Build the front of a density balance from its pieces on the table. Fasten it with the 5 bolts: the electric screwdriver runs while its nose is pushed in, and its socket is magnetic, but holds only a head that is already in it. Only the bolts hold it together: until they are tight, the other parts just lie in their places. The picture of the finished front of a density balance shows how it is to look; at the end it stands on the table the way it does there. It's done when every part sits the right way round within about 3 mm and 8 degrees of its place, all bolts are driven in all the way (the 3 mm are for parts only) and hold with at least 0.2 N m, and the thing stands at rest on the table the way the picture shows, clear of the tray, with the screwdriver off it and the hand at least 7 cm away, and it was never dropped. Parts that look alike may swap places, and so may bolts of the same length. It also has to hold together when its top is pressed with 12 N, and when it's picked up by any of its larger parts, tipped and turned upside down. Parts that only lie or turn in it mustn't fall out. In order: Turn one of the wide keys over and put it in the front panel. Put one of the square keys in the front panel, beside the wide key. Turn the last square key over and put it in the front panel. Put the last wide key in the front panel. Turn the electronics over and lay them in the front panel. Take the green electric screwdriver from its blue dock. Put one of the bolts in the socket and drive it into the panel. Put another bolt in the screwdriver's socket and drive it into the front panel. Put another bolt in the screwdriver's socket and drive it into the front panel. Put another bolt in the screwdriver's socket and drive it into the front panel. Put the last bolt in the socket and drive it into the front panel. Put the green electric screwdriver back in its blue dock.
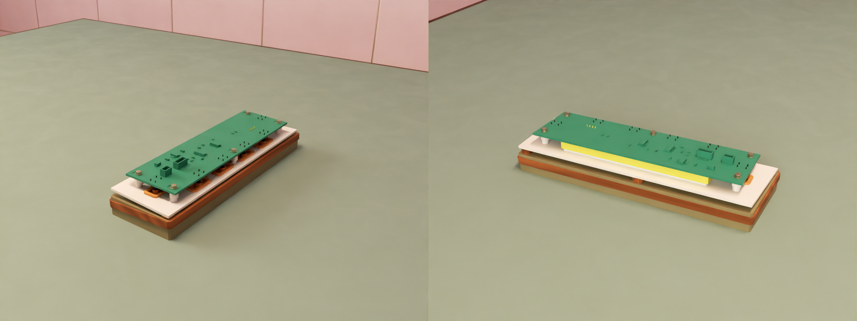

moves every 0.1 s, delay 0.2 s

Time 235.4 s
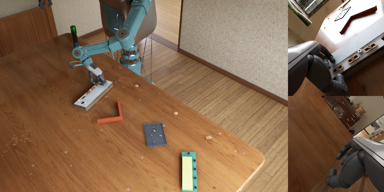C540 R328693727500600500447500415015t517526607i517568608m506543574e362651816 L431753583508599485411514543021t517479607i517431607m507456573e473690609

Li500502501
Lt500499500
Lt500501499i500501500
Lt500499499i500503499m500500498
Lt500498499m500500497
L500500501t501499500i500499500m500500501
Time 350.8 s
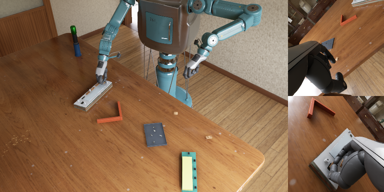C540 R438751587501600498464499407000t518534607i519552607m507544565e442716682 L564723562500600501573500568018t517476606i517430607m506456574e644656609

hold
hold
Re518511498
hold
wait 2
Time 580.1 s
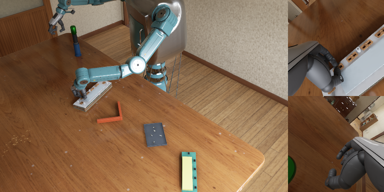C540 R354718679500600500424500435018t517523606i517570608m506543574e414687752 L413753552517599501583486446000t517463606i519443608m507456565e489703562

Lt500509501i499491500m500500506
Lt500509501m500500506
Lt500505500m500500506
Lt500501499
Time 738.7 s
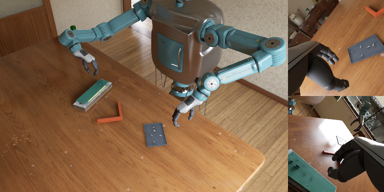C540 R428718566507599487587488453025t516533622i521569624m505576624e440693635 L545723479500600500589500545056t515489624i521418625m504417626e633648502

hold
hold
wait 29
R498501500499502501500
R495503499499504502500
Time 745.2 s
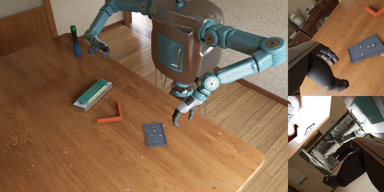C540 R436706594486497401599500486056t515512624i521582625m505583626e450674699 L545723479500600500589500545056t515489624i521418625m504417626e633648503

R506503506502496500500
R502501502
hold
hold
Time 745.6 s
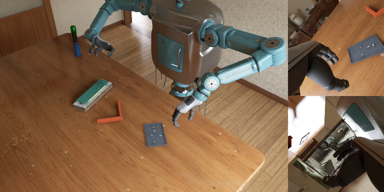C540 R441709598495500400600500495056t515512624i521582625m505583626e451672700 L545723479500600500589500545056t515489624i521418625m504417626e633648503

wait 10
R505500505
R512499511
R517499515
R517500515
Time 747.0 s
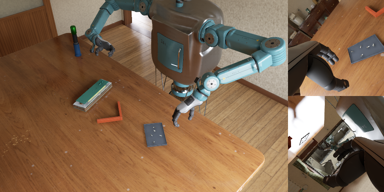C540 R442709599495500400600500495056t515512624i521582625m505583626e451671700 L545723479500600500589500545056t515489624i521418625m504417626e633648503

R512500510
R505500504
R501500501
hold
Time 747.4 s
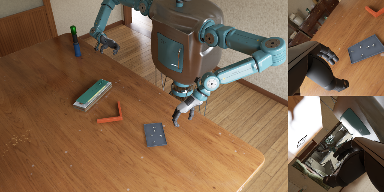C540 R448708604495500400600500495056t515512624i521582625m505583626e452663703 L545723479500600500589500545056t515489624i521418625m504417626e633648503

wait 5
B499497500
B497490500
B493480500
B489470500
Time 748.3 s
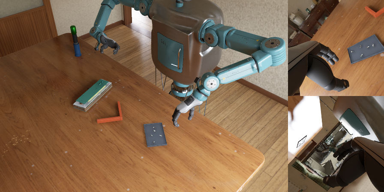C540 R448708605495500400600500495056t515512624i521582625m505583626e452662703 L545723480500600500589500545056t515489624i521418625m504417626e633648503

B486460501
B484452501
B482446501
B480442500
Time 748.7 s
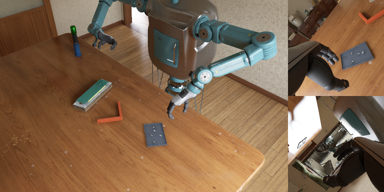C540 R442708619495500400600500495056t515512624i521582625m505583626e447662715 L539723494500600500589500545056t515489624i521418625m504417626e628648515

B479439501
B479439501
B480440501
L500500499 B481443500
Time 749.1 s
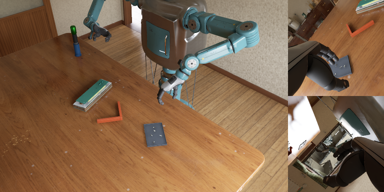C540 R431708645496500400600500496056t515512624i521582625m505583626e436662740 L528723520500600500589500545056t515489624i521418625m504417626e618648540

B482448500
B484454501
B487462501
B491472500
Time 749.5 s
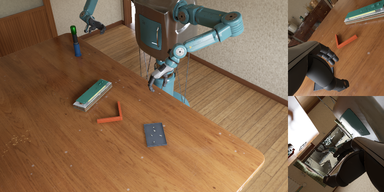C540 R420709669496500400600500496056t515512624i521582625m505583626e425662764 L518723544500600500589500546056t515489624i521418625m504417626e607648565

B494482500
B497492500
hold
hold
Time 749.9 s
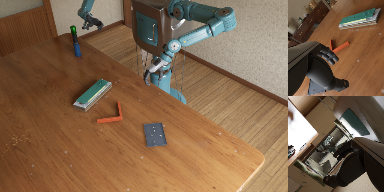C540 R415709679496500400600500496056t515512624i521582625m505583626e419662777 L513723555500600500589500546056t515489624i521418625m504417626e601648578

hold
hold
hold
hold
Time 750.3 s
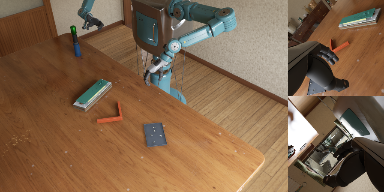C540 R415708679496500400600500496056t515512624i521582625m505583626e419662777 L513723554500600500589500546056t515489624i521418625m504417626e601648578

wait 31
R499500500t500499500i500501500
R492500506500501500500t500493500i500507500m500506499
R482501513t500499500i500501500m500501499
R475502519500502499500t500495500i500505500m500505500
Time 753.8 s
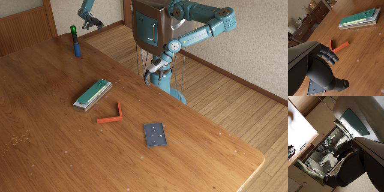C540 R415708679496500400600500496056t515511624i521582625m505583626e419662777 L513723554500600500589500546056t515489624i521418625m504417626e601648578

R470502523501503499500t500491500i500508500m500509500
R468502526501503499500t500485500i500514500m500515500
R467502527500503499500t500483499i500513500m500517500
R467503527500503499500t500488499i500509500m500512500
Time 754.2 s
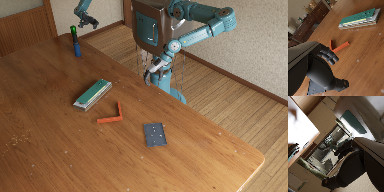C540 R403709688492501400600499492073t515503624i521591626m504591625e419661778 L513723554500600500589500546056t515489624i521418625m504417626e601648578

R467503527501503499500i500507499
R471502523
R476501518500502499500m500501500
R485501511
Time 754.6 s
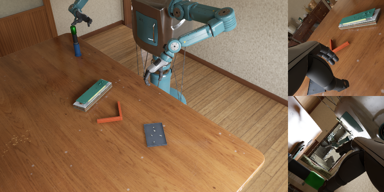C540 R389710699489502401599498489096t515489623i521604625m504605625e419664777 L513723554500600500589500546056t515489624i521418625m504417626e601648578

hold
hold
hold
hold
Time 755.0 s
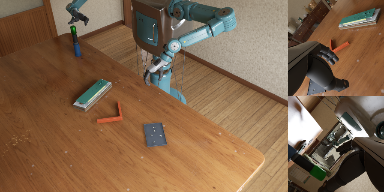C540 R384711703487502401599497487096t515488623i521606624m504606625e418668776 L513723554500600500589500546056t515489624i521418625m504417626e601648578

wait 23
R500501499
R498509490
R497518480
R495525471
R494527465
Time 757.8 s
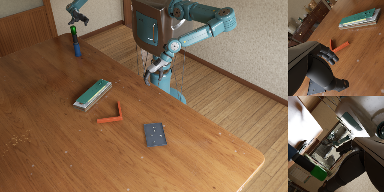C540 R384712702487502401599497487096t515488623i521606624m504606625e418670776 L513723554500600500589500546056t515489624i521418625m504417626e601648578

R493524460500501500500
R493519458
R494511461
R494504466
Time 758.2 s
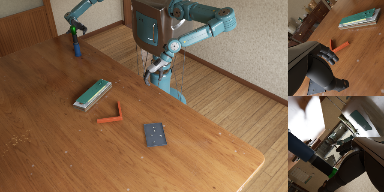C540 R381723687487502401599497487096t515488623i521606624m504606625e416685768 L513723554500600500589500546056t515489624i521418625m504417626e601648578

R495501471
R497500475
R498501480
R499501485
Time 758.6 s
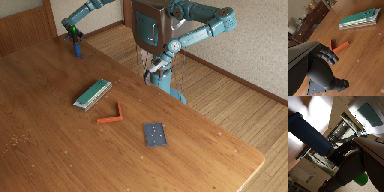C540 R379726673487502401599497487096t515488623i521606624m504606625e414693758 L513723554500600500589500546056t515489624i521418625m504417626e601648578

R499501489
R499500492
R499500496
hold
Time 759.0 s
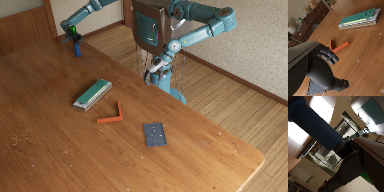C540 R379726665487502401599497487096t515488623i521606624m504606625e413695753 L513723554500600500589500546056t515489624i521418625m504417626e601648578

R500500500
hold
hold
hold
hold
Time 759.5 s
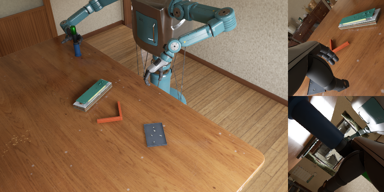C540 R378726664487502401599497487096t515488623i521606624m504606625e413696752 L513723554500600500589500546056t515489624i521418625m504417626e601648578

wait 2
Rt502504501i500489503m500497500
Rt508521504i500456498m500477498
Rt513546499i499435472m501441474
Rt516561487i499448442m501441452
Rt512553480i499479446m502462444
Rt505532482i500501469
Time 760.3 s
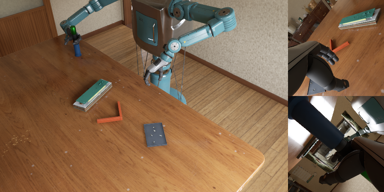C540 R378726664487502401599497487022t525519626i521549611m503562614e413696752 L513723554500600500589500546056t515489624i521418625m504417626e601648578

Rt502516487i500505487m500498487
Rt501508492i501505491m500500494
Rt501504496i501506491m500500494
Ri501506490m500500493
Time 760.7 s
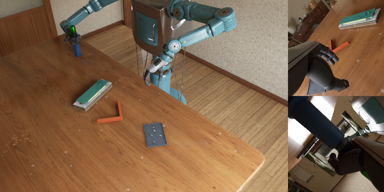C540 R378726663487502401599497487000t534559608i520538571m505539572e412696752 L513723554500600500589500546056t515489624i521418625m504417626e601648578

Rt500503498i501507490m500500492
Ri501507490m500501491
Ri501508489m500501490
hold
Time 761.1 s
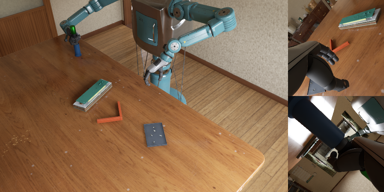C540 R378726663487502401599497487000t535563604i520538569m506538571e412696752 L513723554500600500589500546056t515489624i521418625m504417626e601648578

R501499502i501509488m500502489
R501498502m500503489
R501496502
R500493502m500505489
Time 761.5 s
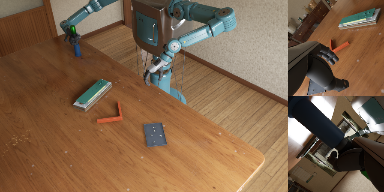C540 R378726663487501401599497487000t535563603i520538569m506537569e412696752 L513723554500600500589500546056t515489624i521418625m504417626e601648578

R500489501i500510489
R500483500m499506489
R501477500
R501472500m500507489
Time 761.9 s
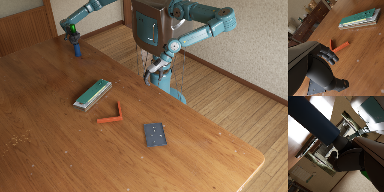C540 R378723664487502401599497487000t535563603i520538568m506537568e412695753 L513723554500600500589500546056t515489624i521418625m504417626e601648578

R501469500
R499467500
R499467500
R499469499
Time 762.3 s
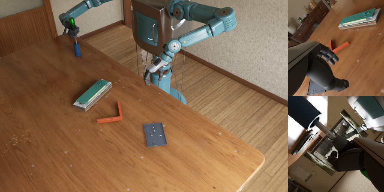C540 R379711664486502401599497486000t535563603i520538568m505537568e412689758 L513723554500600500589500546056t515489624i521418625m504417626e601648578

R500473499
R500483500i502509489
R500493500
hold
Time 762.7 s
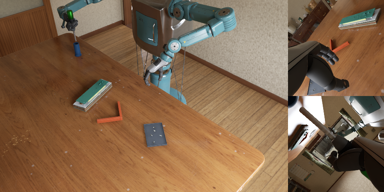C540 R378699663486502401599497486000t535563603i520538568m505537568e411684761 L513723554500600500589500546056t515489624i521418625m504417626e601648578

hold
R500499500501500500500
hold
hold
hold
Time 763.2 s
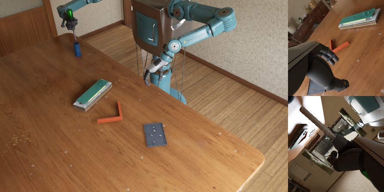C540 R378698663487502401599497487000t535563603i520538568m506537568e411683761 L513723554500600500589500546056t515489624i521418625m504417626e601648578

hold
hold
Ri500510489
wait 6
Ri502509489
hold
hold
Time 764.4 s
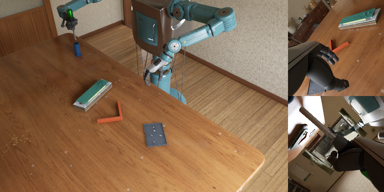C540 R378698663487502401599497486000t535563603i520538568m505537568e411683761 L513723554500600500589500546056t515489624i521418625m504417626e601648578

hold
hold
hold
hold
Ri501510489
hold
Rm499507490
hold
hold
hold
Ri501510489m500507490
hold
hold
hold
hold
hold
hold
Rm501507490
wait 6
Rm499507490
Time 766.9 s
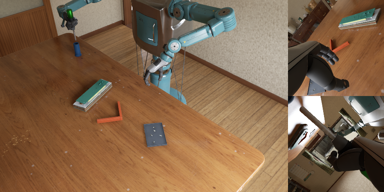C540 R378698663487502401599497487000t535563603i520538568m505537568e411683761 L513723554500600500589500546056t515489624i521418625m504417626e601648578

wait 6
Rm500507490
hold
hold
hold
hold
Ri501510490
hold
hold
hold
hold
hold
Rm501507490
hold
hold
hold
hold
Rm500507490
hold
hold
Ri501510489m499507489
hold
hold
hold
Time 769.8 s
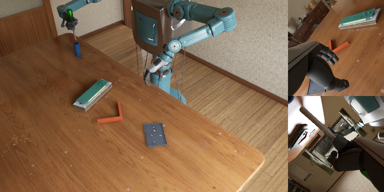C540 R378698663487502401599497487000t535563603i520538568m506537568e411683761 L513723554500600500589500546056t515489624i521418625m504417626e601648578

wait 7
Rm500506489
hold
hold
hold
Rm501507490
hold
hold
hold
hold
Ri502509489m500507490
hold
hold
Rm499507490
hold
Ri501510489
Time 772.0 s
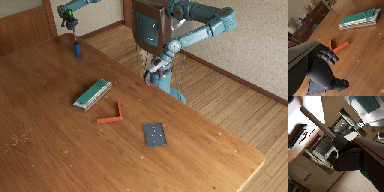C540 R378698663487502401599497487000t535563603i521538568m506537568e411683761 L513723554500600500589500546056t515489624i521418625m504417626e601648578

hold
hold
Ri501510489
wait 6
Rm500507490
hold
Ri500510489
hold
hold
hold
hold
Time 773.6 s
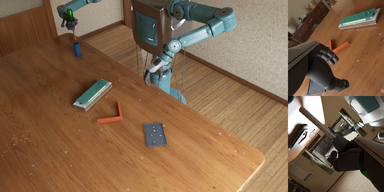C540 R378698663487502401599497487000t535563603i519538568m505537568e411683761 L513723554500600500589500546056t515489624i521418625m504417626e601648578

hold
Ri502510489
hold
hold
Rm501507490
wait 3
Rm500507490
hold
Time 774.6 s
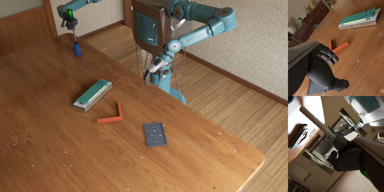C540 R378698663487502401599497487000t535563603i520538568m506537568e411683761 L513723554500600500589500546056t515489624i521418625m504417626e601648578

hold
Rm499507490
hold
hold
hold
hold
hold
hold
hold
hold
hold
Rm500507490
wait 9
Ri501510490
hold
hold
hold
hold
hold
Rm501507490
hold
hold
Rm500507490
Ri501510489
hold
hold
hold
hold
Rm499507490
hold
hold
hold
hold
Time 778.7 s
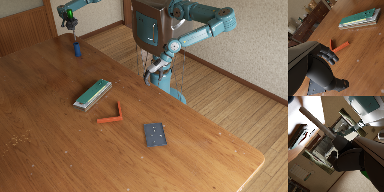C540 R378698663487502401599497487000t535563603i520538568m505537568e411683761 L513723554500600500589500546056t515489624i521418625m504417626e601648578

hold
hold
Rm500507490
hold
hold
hold
hold
hold
hold
Rm501507490
hold
hold
hold
Rm500507490
hold
hold
hold
hold
Rm499507490
hold
hold
hold
hold
hold
Ri501509489m500507490
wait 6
Rm501507490
hold
hold
hold
Rm500507490
hold
hold
